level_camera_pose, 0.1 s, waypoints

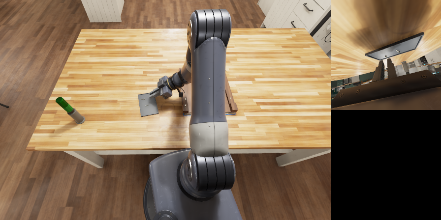R -74 678 503, -78 62 -5, 7 0 -100, 11. Base. Camera 1480, 0 86 51, 100 0 0
R482670376422562495507500400011 B500500500

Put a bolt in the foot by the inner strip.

R479670376422562495507501400011
